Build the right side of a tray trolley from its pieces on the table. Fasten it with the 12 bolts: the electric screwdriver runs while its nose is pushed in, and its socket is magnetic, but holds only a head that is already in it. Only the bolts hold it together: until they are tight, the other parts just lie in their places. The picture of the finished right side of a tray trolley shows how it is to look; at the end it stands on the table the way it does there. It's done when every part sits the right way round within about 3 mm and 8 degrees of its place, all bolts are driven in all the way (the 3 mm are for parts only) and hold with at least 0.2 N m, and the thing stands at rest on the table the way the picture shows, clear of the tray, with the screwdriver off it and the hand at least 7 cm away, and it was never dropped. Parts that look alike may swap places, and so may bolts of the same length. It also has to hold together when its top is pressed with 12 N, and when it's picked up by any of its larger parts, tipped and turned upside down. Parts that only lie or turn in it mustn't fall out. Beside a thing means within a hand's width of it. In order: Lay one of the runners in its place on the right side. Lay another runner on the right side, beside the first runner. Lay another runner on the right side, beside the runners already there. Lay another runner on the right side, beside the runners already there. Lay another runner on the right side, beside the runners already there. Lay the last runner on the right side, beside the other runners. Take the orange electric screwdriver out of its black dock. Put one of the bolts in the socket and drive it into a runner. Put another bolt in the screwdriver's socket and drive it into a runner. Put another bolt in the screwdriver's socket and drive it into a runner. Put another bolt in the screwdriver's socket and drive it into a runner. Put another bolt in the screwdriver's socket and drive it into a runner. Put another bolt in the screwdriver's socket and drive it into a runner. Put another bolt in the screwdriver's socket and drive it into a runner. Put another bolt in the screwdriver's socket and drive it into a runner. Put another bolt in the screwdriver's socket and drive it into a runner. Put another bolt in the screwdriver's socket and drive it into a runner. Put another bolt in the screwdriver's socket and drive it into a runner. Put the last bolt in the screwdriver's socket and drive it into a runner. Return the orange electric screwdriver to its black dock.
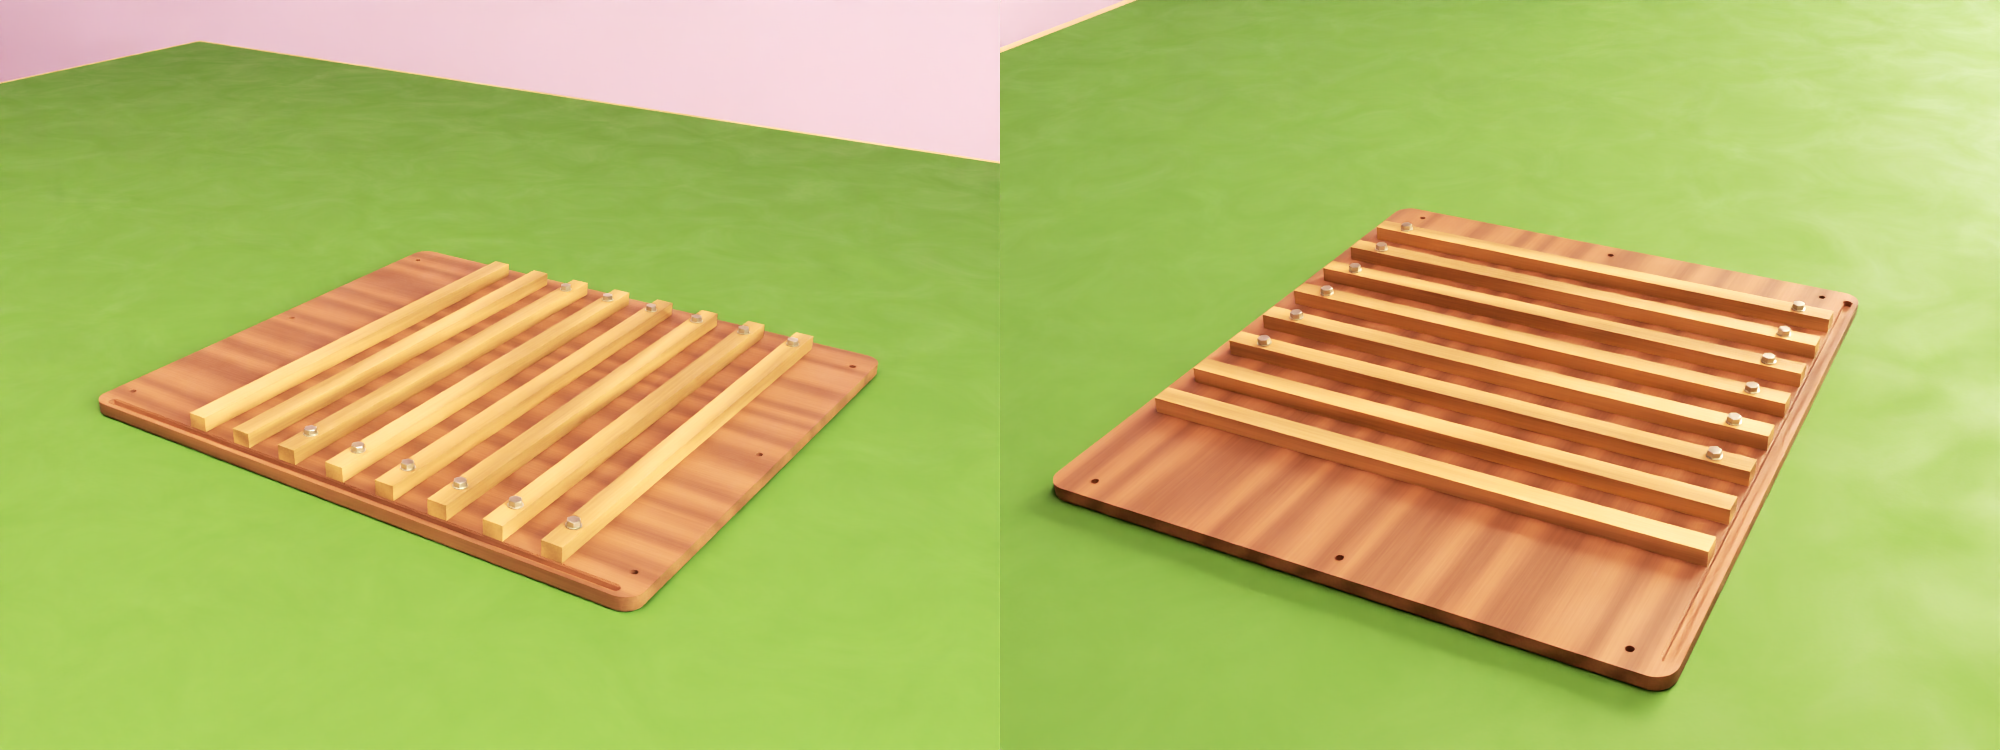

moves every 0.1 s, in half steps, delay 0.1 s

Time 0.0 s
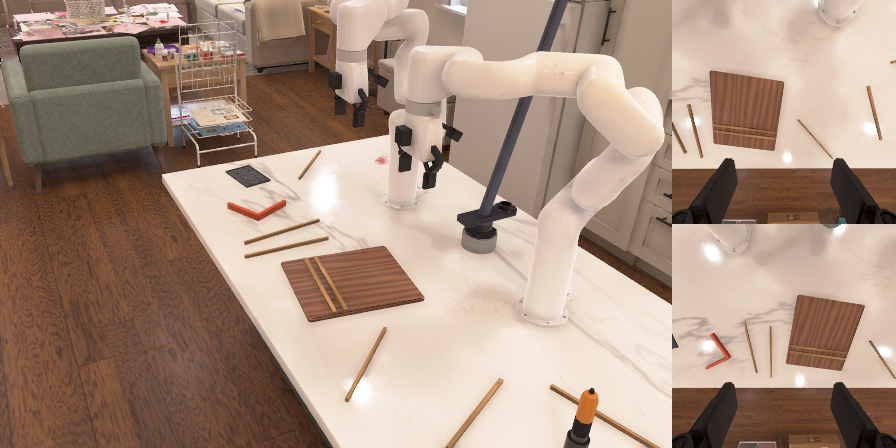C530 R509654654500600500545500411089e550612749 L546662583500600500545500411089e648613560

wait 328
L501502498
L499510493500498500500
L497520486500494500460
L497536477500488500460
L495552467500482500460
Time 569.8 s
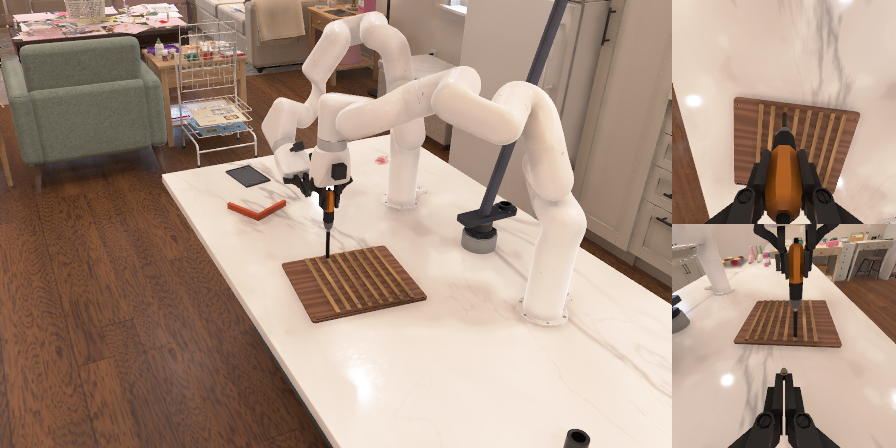C530 R482718679542540419411504456002e527614727 L497704633497600501589502546027e593620586

R507498488492498503500
hold
R500500500
hold
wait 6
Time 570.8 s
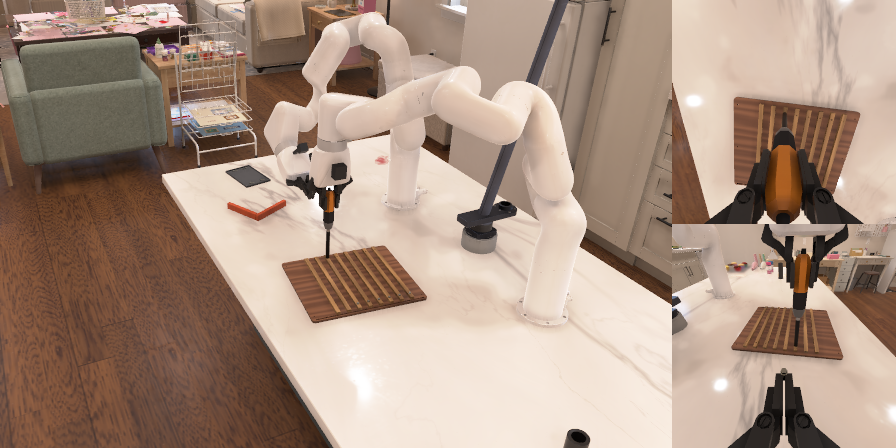C530 R484718676543537417411500454002e526615727 L497704633497600501589502546027e593620586

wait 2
L504510500
L502502501
L499500502
L499500502
L507500505498500504500
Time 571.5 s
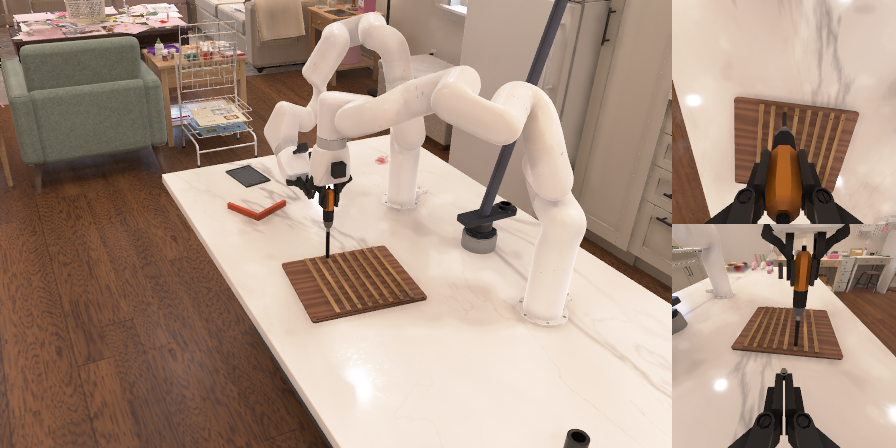C530 R484718676543537418411500454002e526615727 L497703633498600501589502546027e592620586

L516502509495500511500
L524502515491502516500
L528504516490502518500
L529506513491500520500
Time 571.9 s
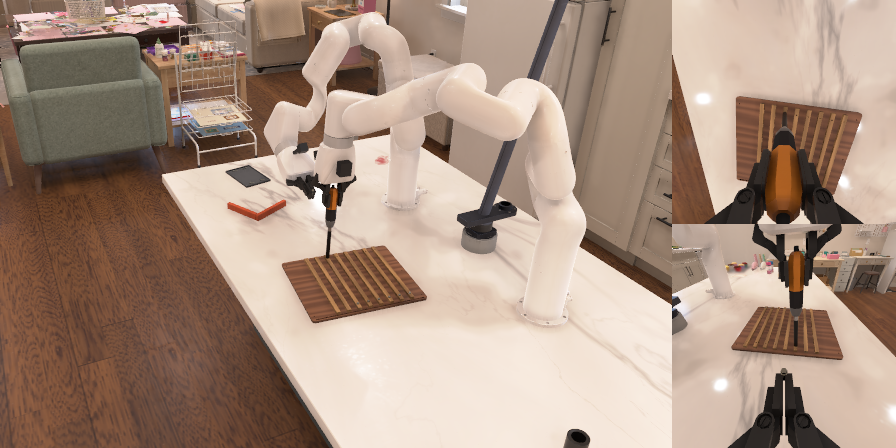C530 R484718676543537417411500454002e526615727 L500703635491600497589510545027e597617587

L531506514491500520500
L531508514490500522500
L529510515491500520500
R502500494 L525508513490500518500
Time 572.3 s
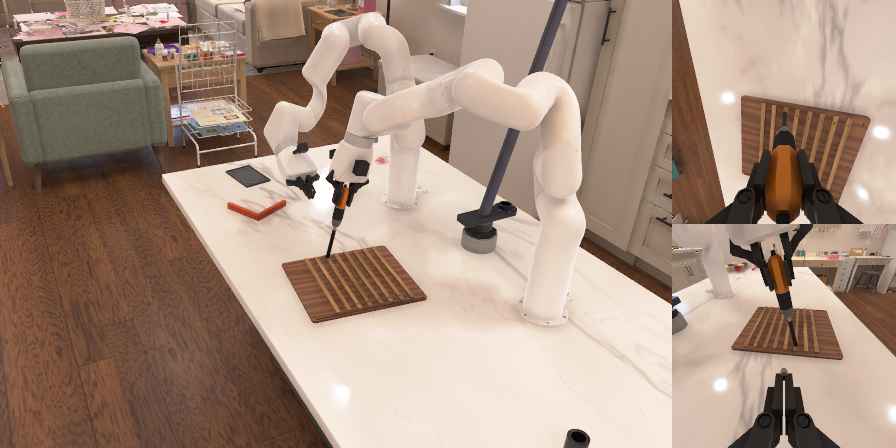C530 R483718676543537417411500454002e526615727 L506704638475596489586527543027e606613588

R507500488 L518508510493500512500
R514500473 L511504505497500507500
R521500461 L504498502
R530500446 L500494500
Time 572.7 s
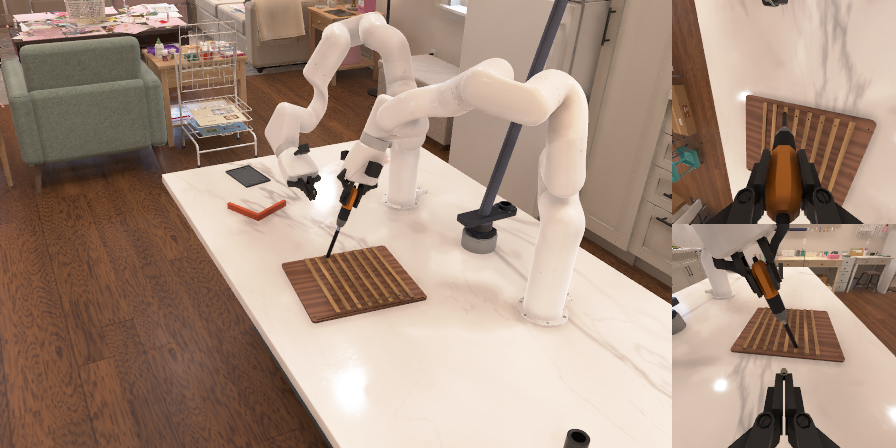C530 R485718672543537418411500454002e528614725 L511705640465592484582538542027e610612589

R533500434 L502488501
R538500427 L502478501
R539498425 L498466499
R532498437 L497454497500500500500
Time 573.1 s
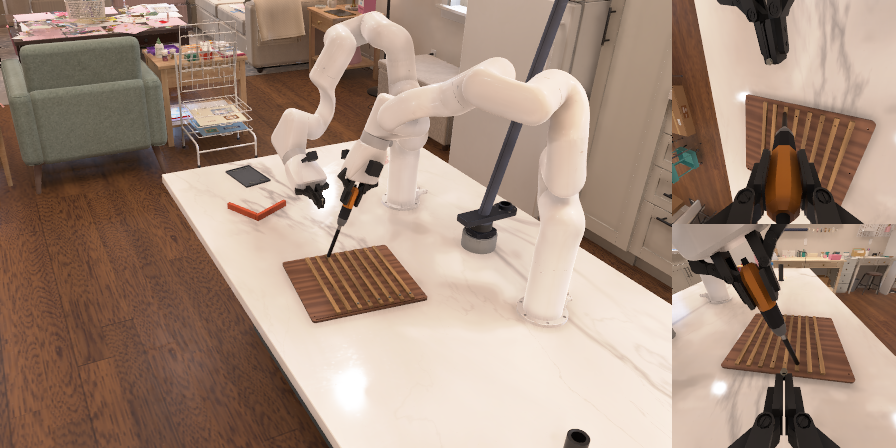C530 R493718658543537418411500454002e532612722 L511703640465593485583538542027e612612588

R525500452 L499450493502500494500
R516500468 L493436486505500489500
R512500477 L491424481506498485500
R502500490 L491416476511498481500
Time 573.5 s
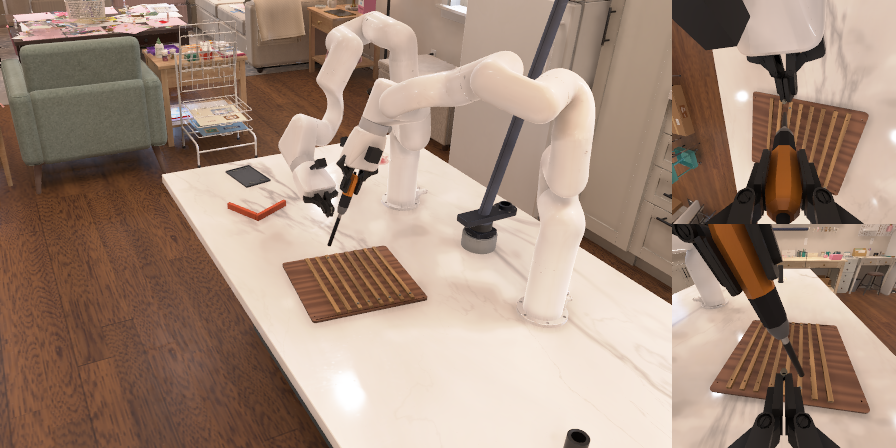C530 R498718648543537418411500454002e534612720 L510691638470595487585533542027e615611587

L494414473512500477500
L491410470512500477500
R500500500 L491412474512500477500
L488424488510500478500
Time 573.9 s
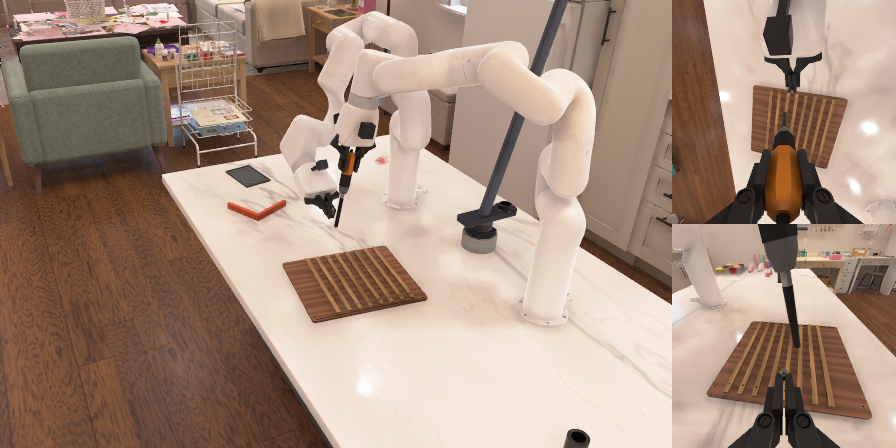C530 R498718648543537417411500454002e534612720 L509672632485599495588515545027e612611586

L481436503508500482500
L477466527506500485500
L470488544
L473508552500500496500
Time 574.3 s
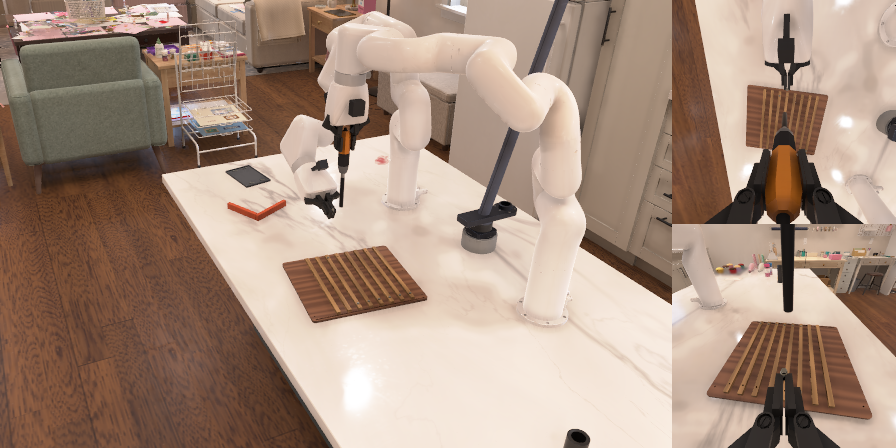C530 R498718647543537418411500454002e534612720 L504661635497600501589502546027e598617588

L477512547
L482512531
L489510519502500501500
L494506508
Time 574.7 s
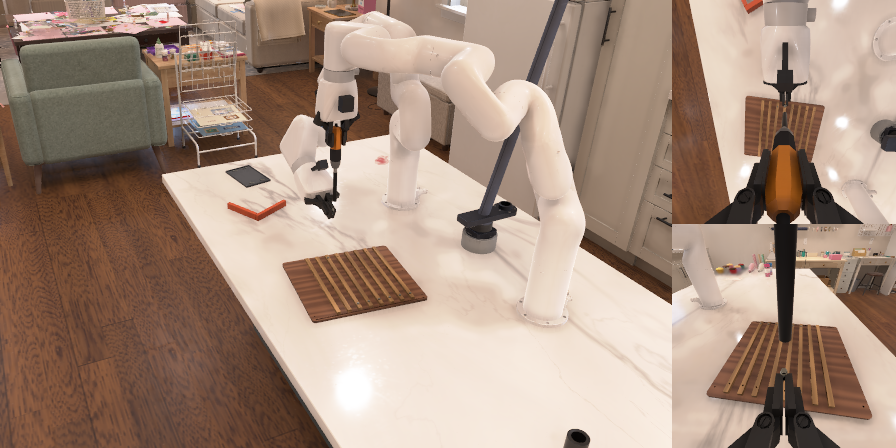C530 R498718647543537418411500454002e534612720 L500663643498600500589501546027e592621592

hold
hold
hold
hold
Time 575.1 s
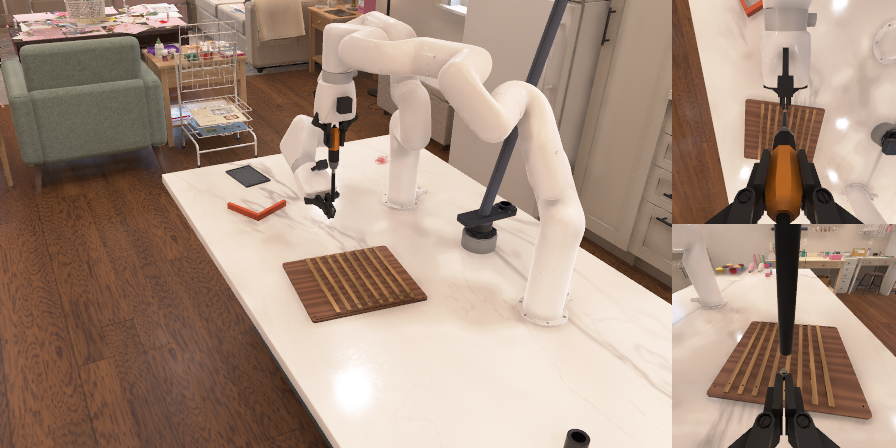C530 R498718648543537417411500454002e534612720 L500664644498600501589501546027e592621592

L500498500
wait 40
L500502500
L501510503
L501516503
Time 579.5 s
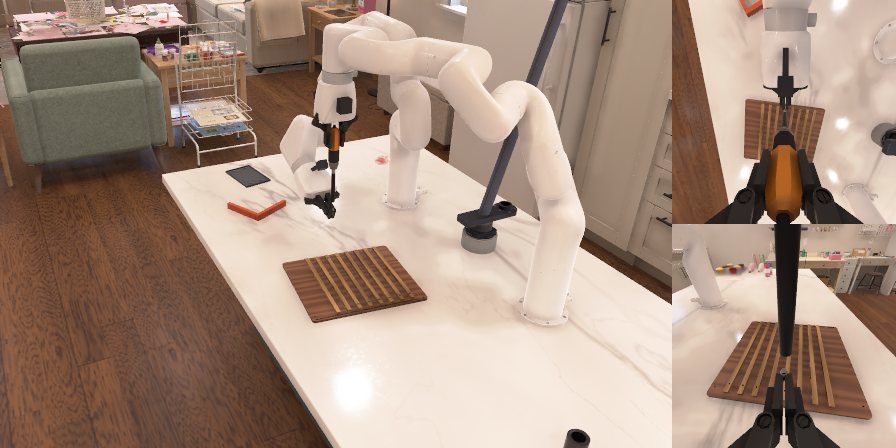C530 R498718648543537417411500454002e534612720 L499665644498600501589501546027e592621592

L502520501
L502518501
L502514501
L500508500
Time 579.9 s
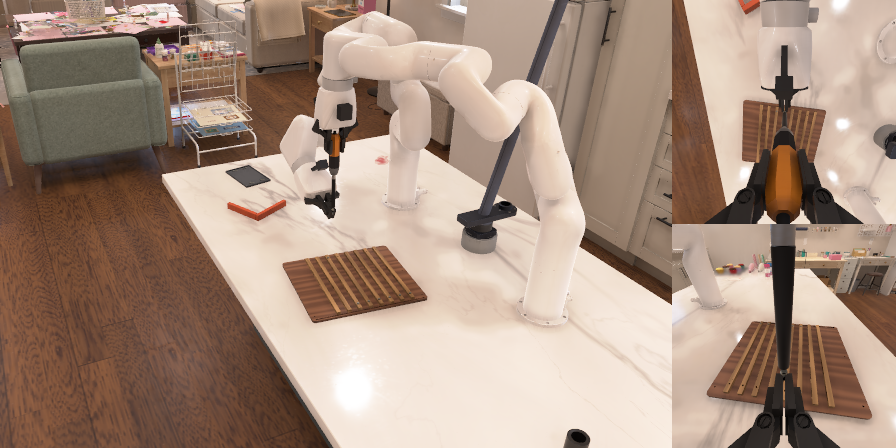C530 R498718648543537417411500454002e534612720 L500669644498600501589501546027e592620591

L498504499
L499502502
L500504500
L500504500500482500500
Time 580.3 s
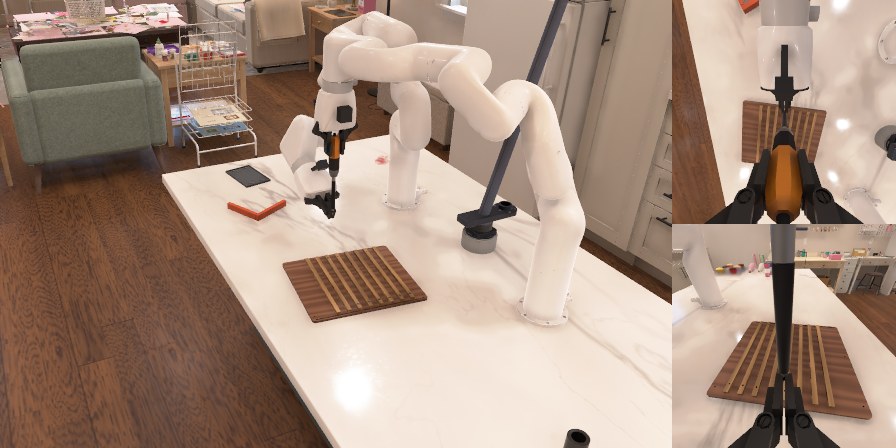C530 R498718648543537418411500454002e534612720 L500670645498600501589501546027e593620591

L500502500500454500500
L500502500500430500500
L502502501500412500500
R498498499 L500502500500420500500
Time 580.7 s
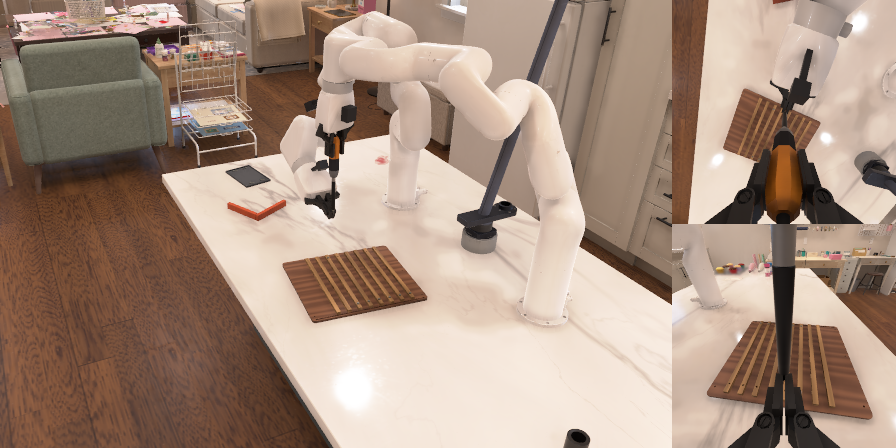C530 R498718648543537418411500454002e534612720 L500671645497600500565502576027e593620592

L499500502500444500500
L499500502500492500500
L502500501501546498500
L502500501501586498500
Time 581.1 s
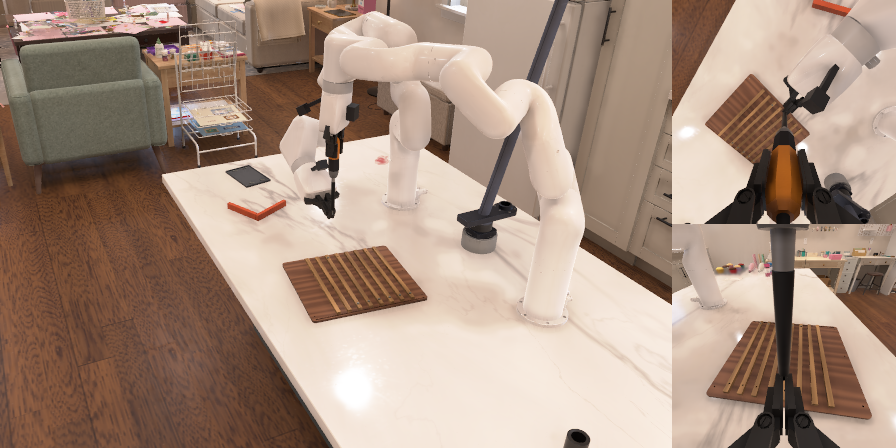C530 R498718647543537418411500454002e534612720 L500671645497600499545502589027e593620593

L502500501501606498500
L500500500501612498500
L501500498501616498500
L501500498501608498500
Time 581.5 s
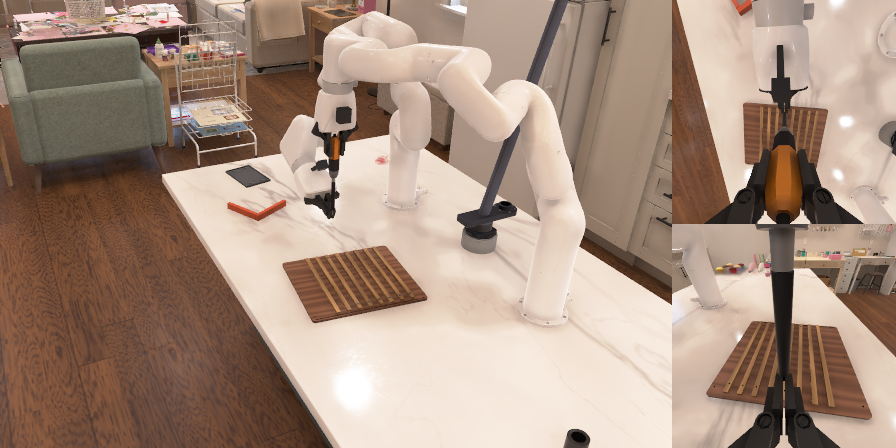C530 R498718647543537418411500454002e534612720 L500671645498600501595502531027e593620591

L502500501500596500500
L500500500500560500500
R500498500498500499500 L500500500500512500500
L500500500501462498500
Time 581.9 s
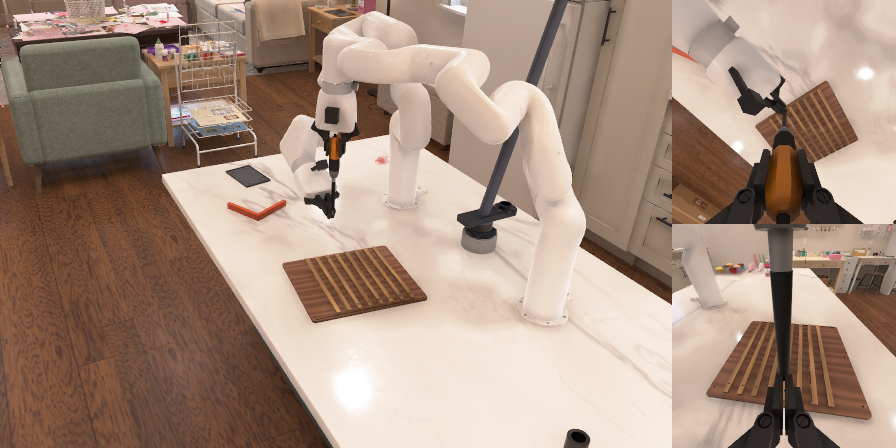C530 R498718647543537417411500454002e534612720 L500671645499600502597502478027e591621590

L500502500500426500500
L502502501500414500500
L502502501500416500500
L500502500501440498500
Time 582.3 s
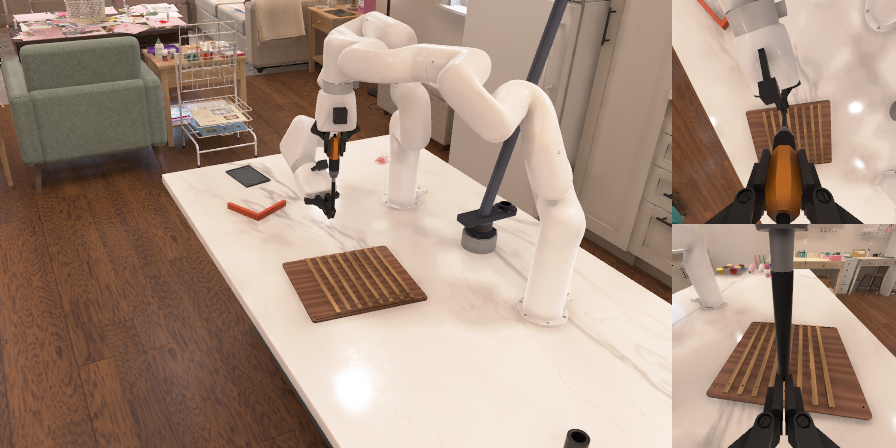C530 R498718647543537417411500454002e534612720 L500671645498600501596502528027e592620590

L500504500501476498500
hold
L500502500
L500500500
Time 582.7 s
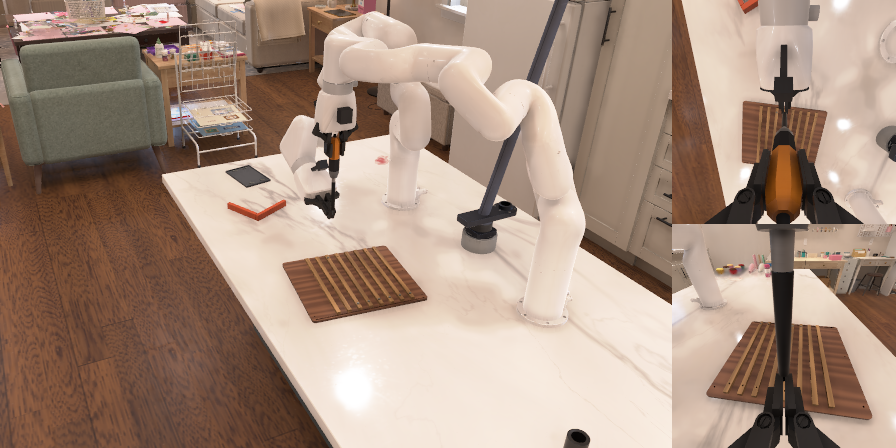C530 R498718647543537417411500454002e534612720 L500671645498600501589502545027e593620591

hold
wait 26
R500500500500500500514
R500500500500500500505
hold
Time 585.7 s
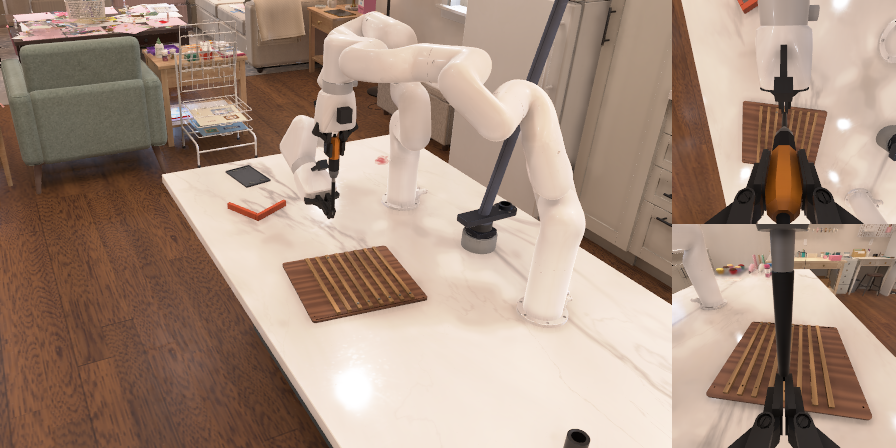C530 R498718647543537417411500454002e534612720 L500671645498600501589502545027e593620591

hold
hold
R499500502
R498500506
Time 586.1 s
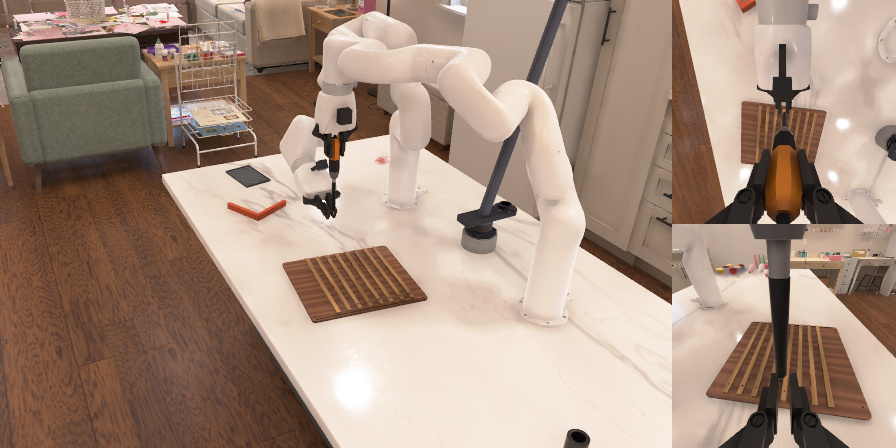C530 R498718647543537417411500454011e534612720 L500672645498600501589501545027e593620591

R490500518
R483500534 L500496500
R472500553 L500494500
R465502566503500499500 L500492500
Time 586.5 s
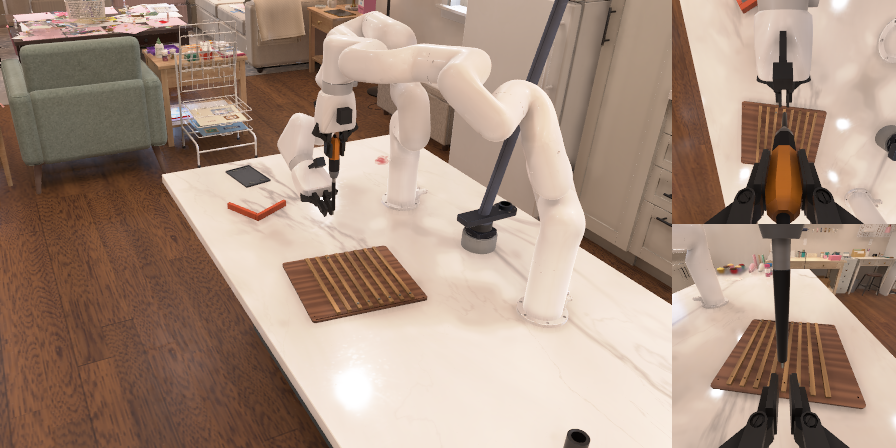C530 R495718653542537417411500454011e533612721 L500671645498600501589501545027e593620591

R459500574506502496500 L502496496
R460498577511502494500 L504504491
R461500575517504490500 L506516481
R461504570523506486500 L509528474
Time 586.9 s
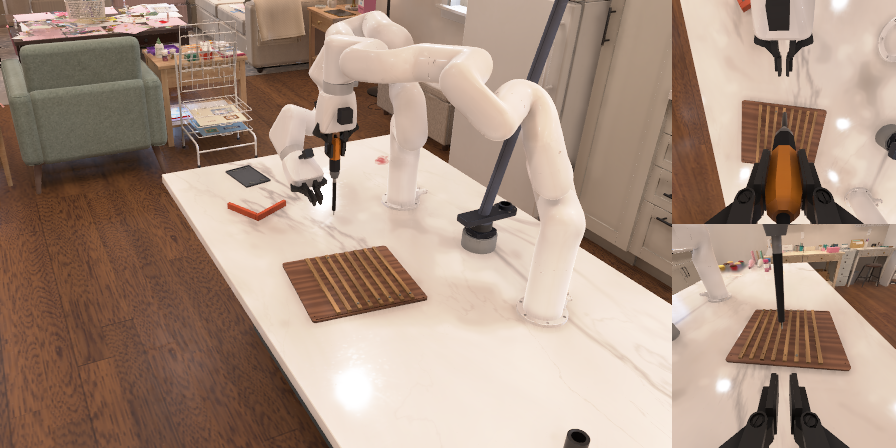C530 R487718668542541419410505456011e531613724 L500672643498600501589501545027e593620591

R465506565528508486500 L513544471
R467506562531510485500 L515556471
R470506559532512486500 L510562476
R470504559532514486500 L506560481
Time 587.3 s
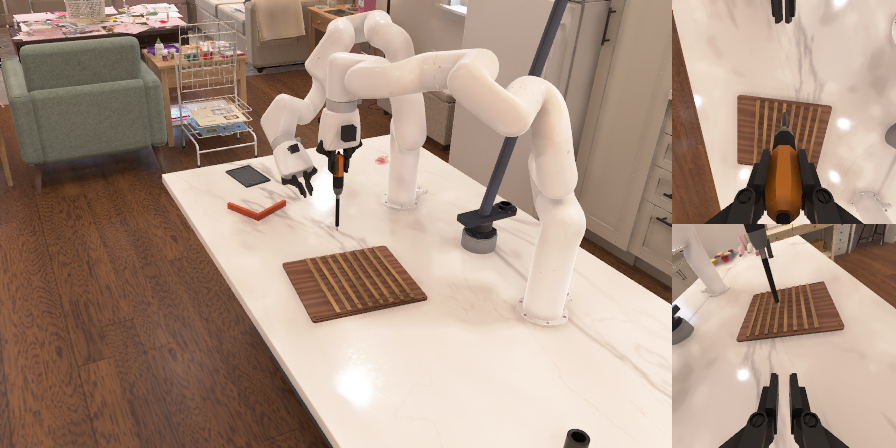C530 R479719684541554427409526468011e531613726 L503684637498600501589501545027e599616587

R469502561532514486500 L503552488
R467500562532514486500 L502540496
R467502562532514486500 L500526500
R467504560533516488500 L500518500
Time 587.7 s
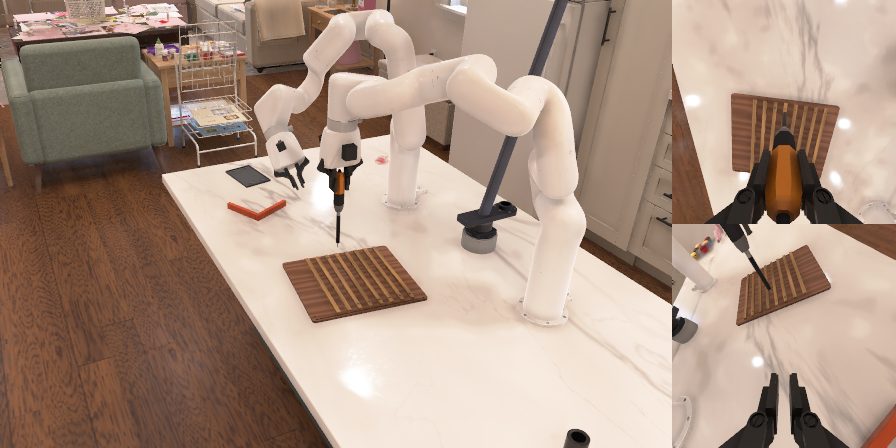C530 R473720696540564435410540483011e531613727 L503692635498600501589501545027e599616587

R469504561533516490500 L500506500
R470504563531518489500 L500502500
R468506563531520489500
R468506563533520490500
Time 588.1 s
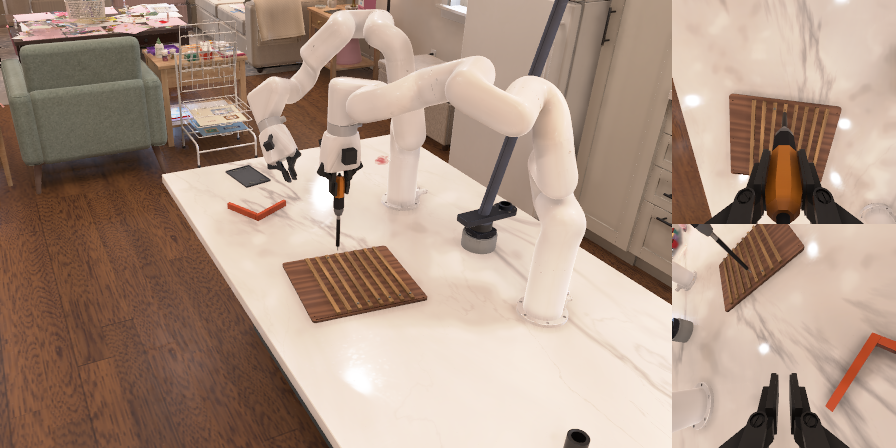C530 R466721711538576447413549509011e529614728 L503694635498600501589501545027e599616587

R467504560532518492500
R469504561532520492500
R469502561531522494500
R467500560530522496500
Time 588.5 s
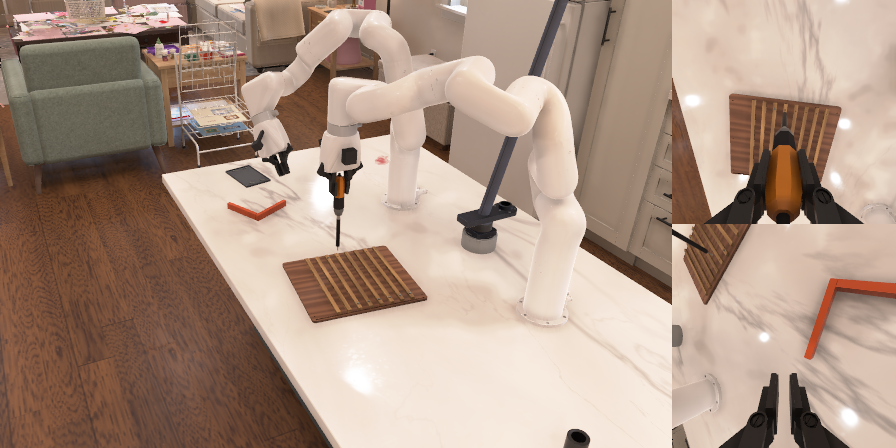C530 R460722722536584459419550530011e527614729 L503694635498600501589501545027e599616587

R467504560530522496500
R466504559530522496500
R467504560531522498500
R471504562530522500500
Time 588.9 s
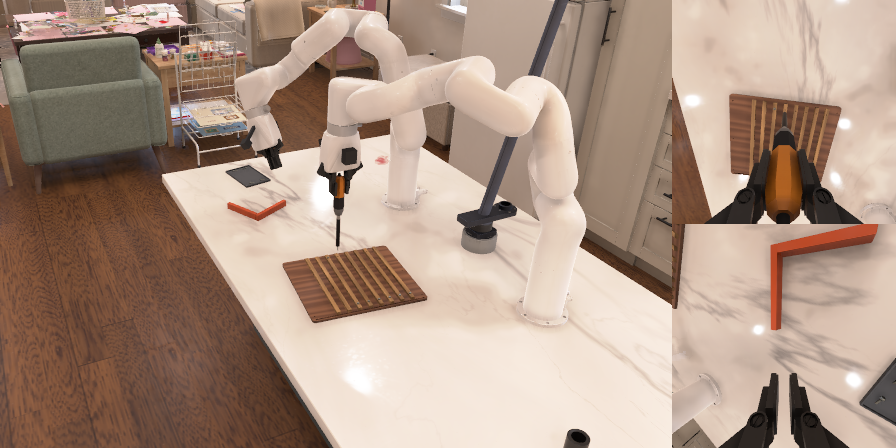C530 R452722737532591474429541557011e523616729 L503694635498600501589501545027e599616587

R472504560529522499500
R470502563530524500500e482510492
R470504559528524501500
R467504556527522503500
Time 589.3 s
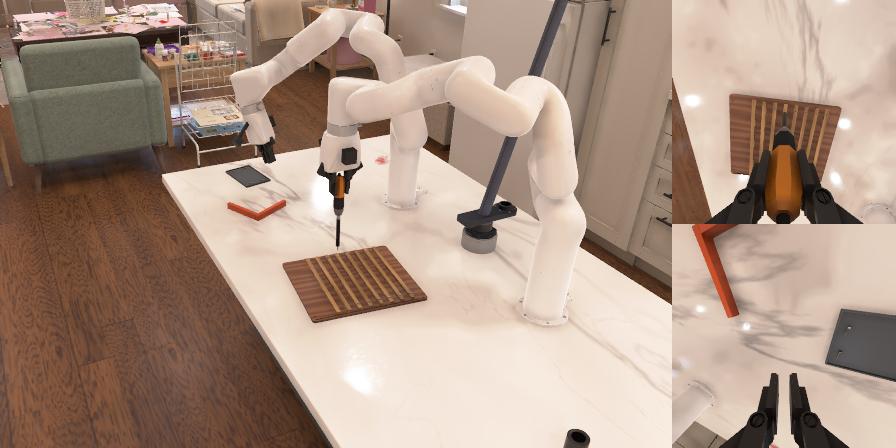C530 R446723748530595487439529574011e520617728 L503694635498600501589501545027e599616587

R473512552524520504500
R477518538520516504500
R485524529514512502500
R489526519510508502500
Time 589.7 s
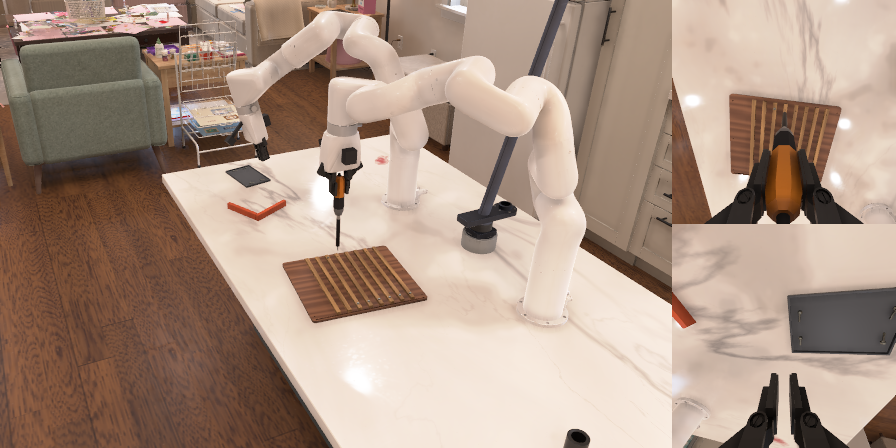C530 R441726759527596498450515585011e516620727 L503694635498600501589501545027e599616587

R495526507
R499518502
R502510501
hold
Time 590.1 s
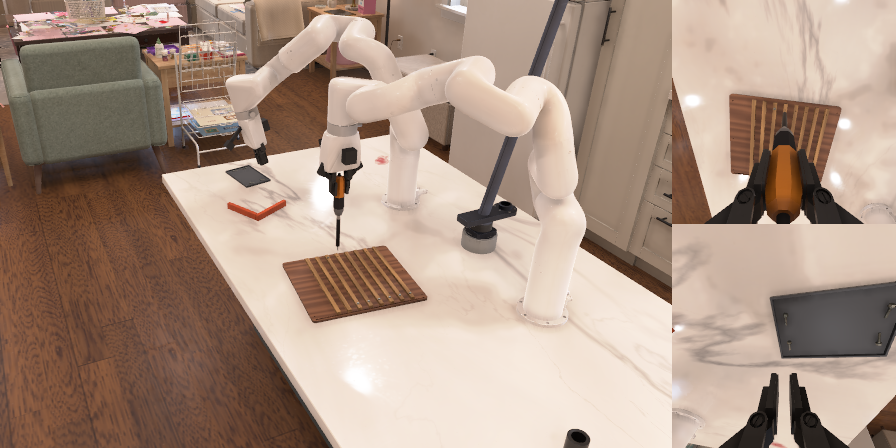C530 R440730761526597501452512587011e513622727 L503694635498600501589501545027e599616587

hold
hold
R500500500
hold
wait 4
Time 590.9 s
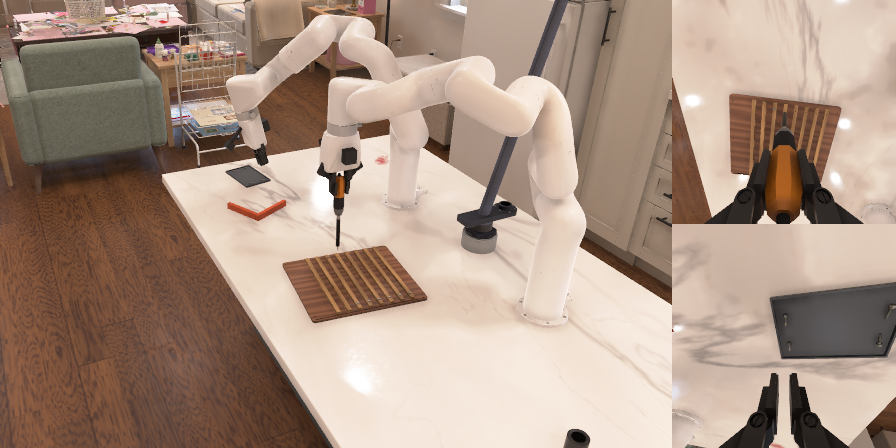C530 R440730761526597501452512587011e513622727 L503694635498600501589501545027e599616587

hold
hold
hold
hold
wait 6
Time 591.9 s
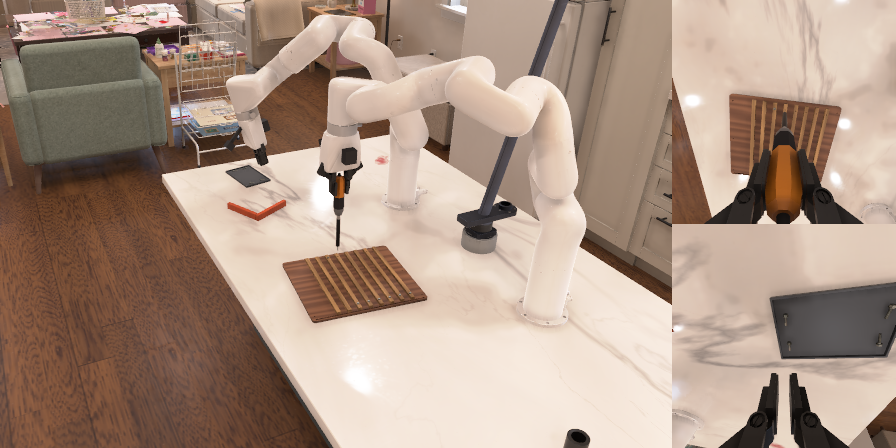C530 R440730761526597501452512587011e513622727 L503694635498600501589501545027e599616587

hold
hold
hold
hold
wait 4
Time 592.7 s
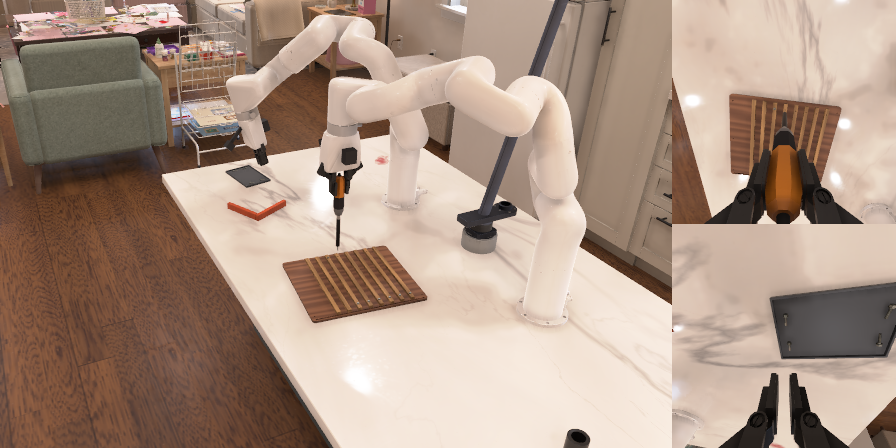C530 R440730761526597501452512587011e513622727 L503694635498600501589501545027e599616587

R500504500 L500500500
R500512500500496500500 L500502500
R500526500500494500500 L502508501
R500540500500490500500 L502514501
R502548501500490500500 L502516501
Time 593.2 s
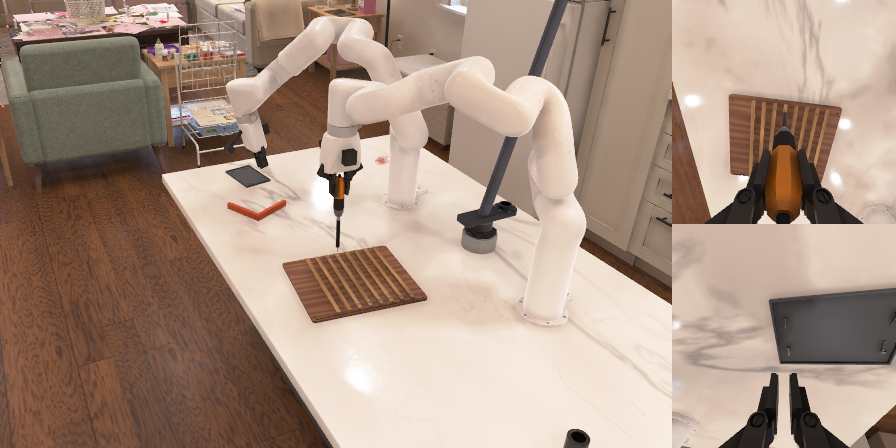C530 R440734761526597502449512585011e512623727 L504696636498600501589501545027e599616587

R502544501500492500500 L500516500
R499532502500494500500 L500514500
R500524500 L500510500
R500518500 L500506500
